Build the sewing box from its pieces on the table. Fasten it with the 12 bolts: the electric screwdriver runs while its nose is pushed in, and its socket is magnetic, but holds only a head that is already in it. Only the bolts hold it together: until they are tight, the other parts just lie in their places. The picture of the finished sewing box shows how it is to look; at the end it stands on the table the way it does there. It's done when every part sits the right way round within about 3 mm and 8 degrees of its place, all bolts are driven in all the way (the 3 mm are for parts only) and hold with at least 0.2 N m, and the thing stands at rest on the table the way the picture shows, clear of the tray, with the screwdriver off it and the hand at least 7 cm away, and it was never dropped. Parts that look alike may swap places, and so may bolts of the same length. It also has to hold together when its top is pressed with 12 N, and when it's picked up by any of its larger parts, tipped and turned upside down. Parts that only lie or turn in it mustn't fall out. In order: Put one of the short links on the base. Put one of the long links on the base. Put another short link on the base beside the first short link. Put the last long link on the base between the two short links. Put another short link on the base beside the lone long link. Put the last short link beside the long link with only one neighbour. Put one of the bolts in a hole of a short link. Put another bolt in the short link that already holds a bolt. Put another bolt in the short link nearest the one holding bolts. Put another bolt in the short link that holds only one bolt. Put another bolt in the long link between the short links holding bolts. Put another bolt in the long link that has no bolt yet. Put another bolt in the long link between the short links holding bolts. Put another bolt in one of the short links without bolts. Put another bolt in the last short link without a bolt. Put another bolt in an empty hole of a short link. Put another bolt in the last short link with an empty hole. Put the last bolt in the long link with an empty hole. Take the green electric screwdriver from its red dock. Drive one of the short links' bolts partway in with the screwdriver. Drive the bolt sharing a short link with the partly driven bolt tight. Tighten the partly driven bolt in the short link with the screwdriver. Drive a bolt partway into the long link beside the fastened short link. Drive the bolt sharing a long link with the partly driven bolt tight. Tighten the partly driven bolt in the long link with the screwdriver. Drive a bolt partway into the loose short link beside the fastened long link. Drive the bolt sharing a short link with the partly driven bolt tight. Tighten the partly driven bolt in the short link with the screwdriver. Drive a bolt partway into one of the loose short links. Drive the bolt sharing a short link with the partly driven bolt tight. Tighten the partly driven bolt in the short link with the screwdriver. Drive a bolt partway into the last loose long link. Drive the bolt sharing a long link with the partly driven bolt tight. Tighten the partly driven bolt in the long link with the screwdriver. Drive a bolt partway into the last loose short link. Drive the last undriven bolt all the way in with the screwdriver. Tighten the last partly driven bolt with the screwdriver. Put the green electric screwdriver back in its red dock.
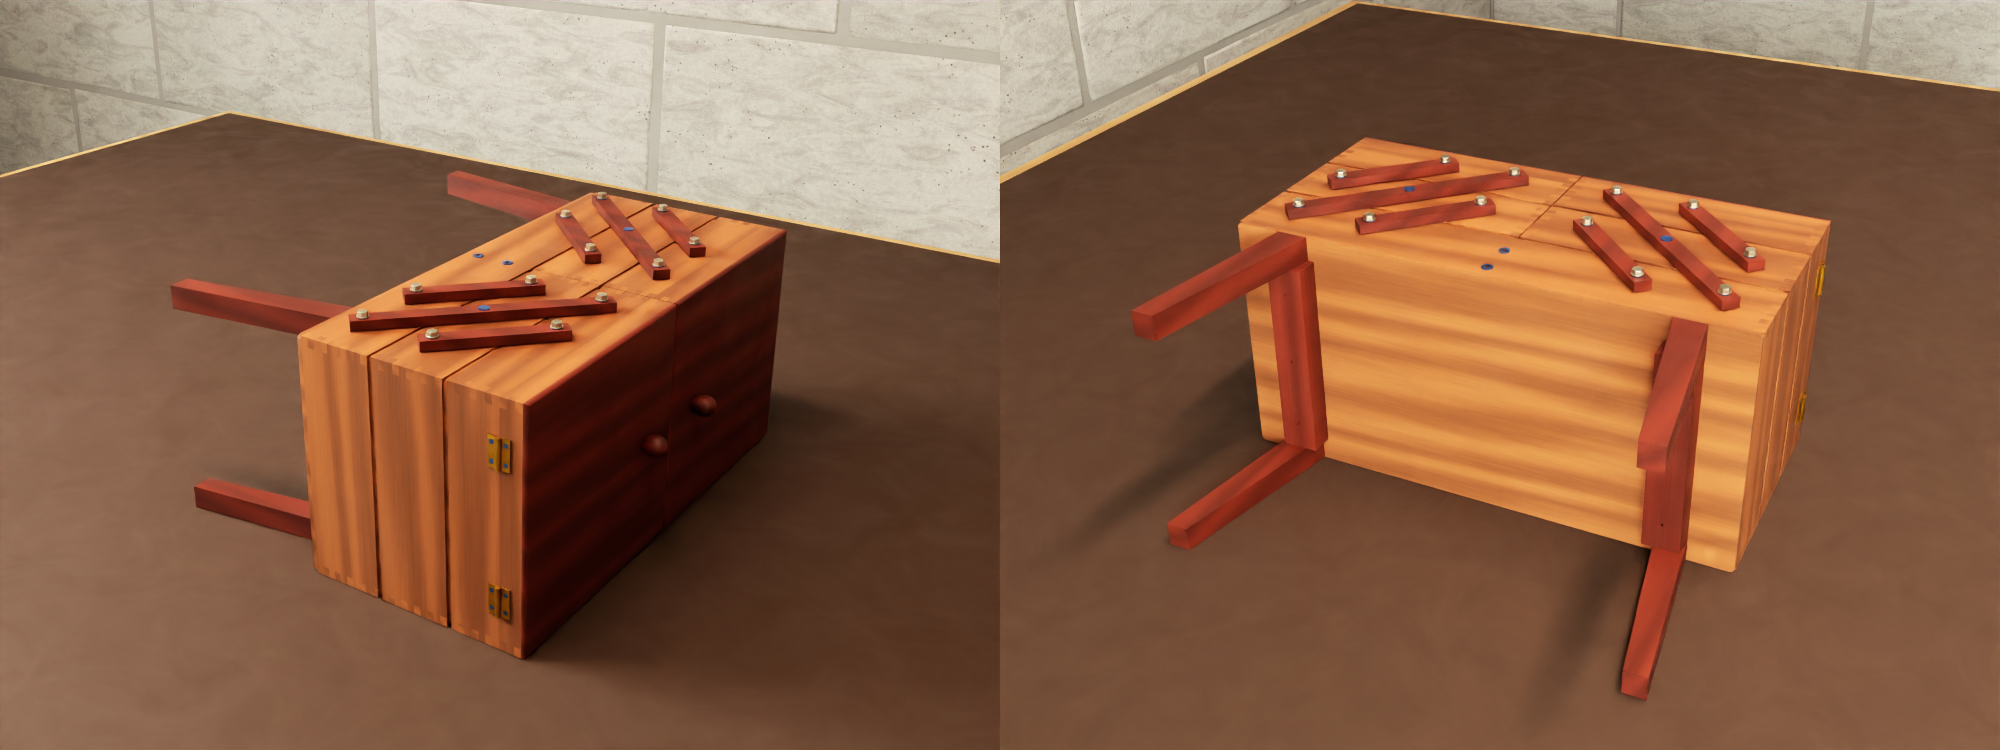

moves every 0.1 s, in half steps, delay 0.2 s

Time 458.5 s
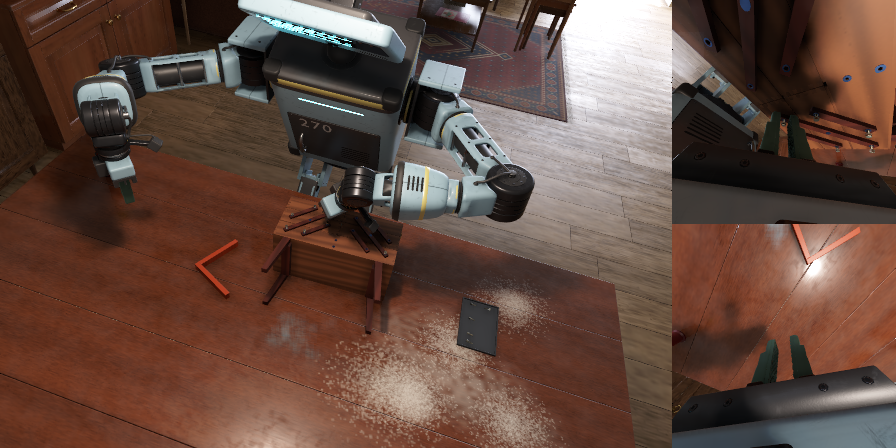C546 R400698450500600501551501414018e382665522 L520714467483586548414511450012e606659435

hold
hold
hold
hold
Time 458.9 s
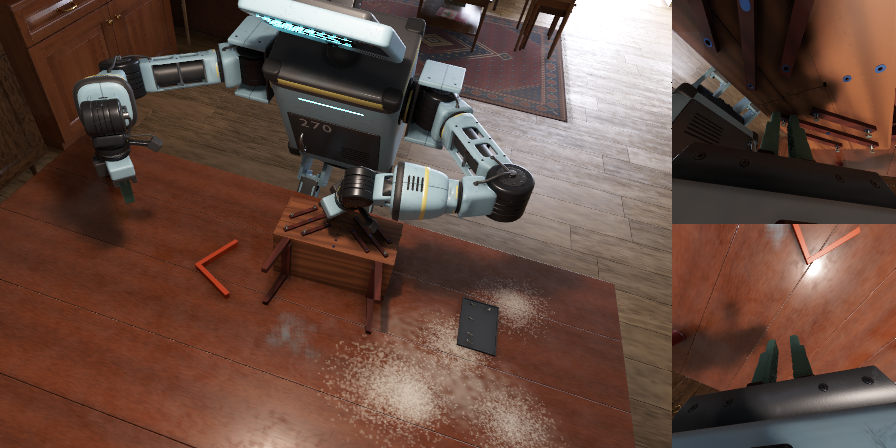C546 R400698450500600501551501414018e382665522 L520714467483586548414511450012e606659435

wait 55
L500498500
L500494500
L500486500
L504476499499504504500
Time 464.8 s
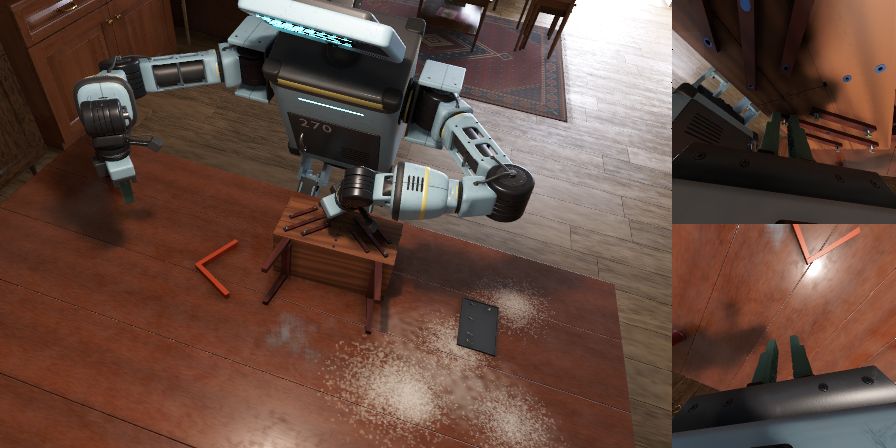C546 R400698450500600501551501414018e382665522 L520714467483586548414511450012e606659435

L512468495497510510508
L526468490493516517500
L543474482491524522500
L563482474487532529500
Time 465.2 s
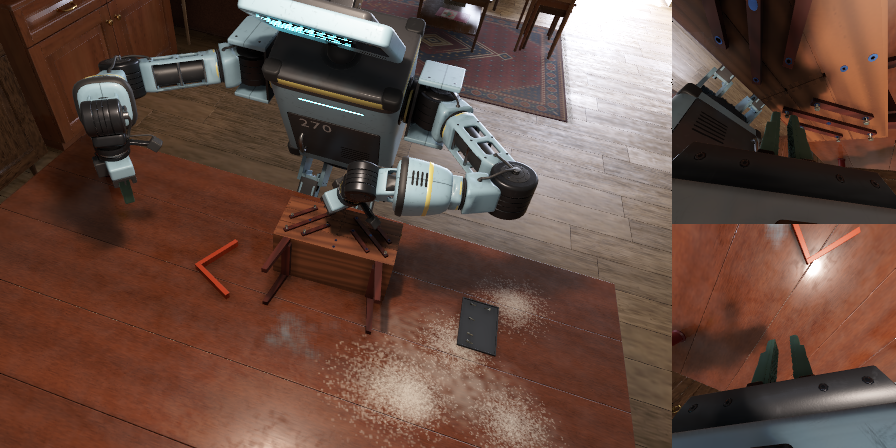C546 R400698450500600501551501414018e382665522 L521709466481586548412507452013e608658436

L579490470485536535500
L588496467482538536500
L593500465478540537500
L593500465476542536500
